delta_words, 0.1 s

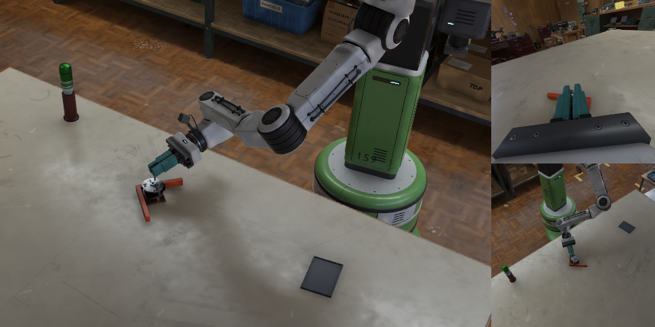R -184 1265 1526, -76 25 -60, -62 0 79, 8. Base. Camera 1349, 3 63 78, 100 -5 0

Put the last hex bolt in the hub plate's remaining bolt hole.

R right 1 down 3 tipaway 0 close 8
